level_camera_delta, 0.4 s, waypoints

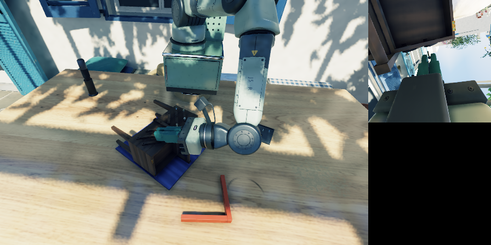R -62 349 345, -93 25 28, -30 -2 -95, 6. Camera 502, 1 66 75, 100 -1 0

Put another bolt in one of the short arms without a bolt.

R500504499500500500494
